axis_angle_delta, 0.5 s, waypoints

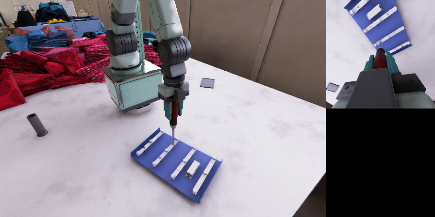R 397 -24 197, 0 0 -100, -5 -100 0, 35. Camera 772 -308 553, -69 44 -58, 56 83 -3

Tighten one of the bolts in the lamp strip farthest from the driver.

position: -5.2 -1.6 2.1; rotation: -0.23 -0.88 -0.43 0.1; gripper: 2.5
